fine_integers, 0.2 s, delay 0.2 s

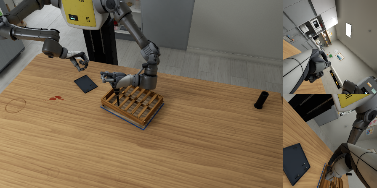R 462 160 914, 17 52 -84, -92 38 4, 0, tips 18 41 122, 19 61 124, 7 47 80, -11 43 72. L 608 363 1065, -30 -94 17, -95 29 -10, 0, tips 25 -82 121, 25 -85 102, 5 -35 63, -13 -33 58. Base. Camera 1395 764 1816, -66 -18 -73, -25 97 -1
46187,16035,91428,-14592,22070,4803,0,1806,4090,12235,1922,6051,12380,668,4704,8028,-1087,4331,7158,60811,36250,106525,8188,-12590,11211,0,2497,-8223,12051,2504,-8543,10185,535,-3524,6285,-1258,-3261,5806,0,0,0

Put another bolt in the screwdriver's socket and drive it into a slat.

45769,16335,87872,-19962,20632,3781,0,1756,4096,12226,1854,6015,12365,632,4728,7946,-1090,4363,7085,60791,36240,106578,8217,-12657,11191,0,2822,-9531,10971,2458,-7882,10072,518,-3916,6020,-1223,-3503,5536,5,-17,-1
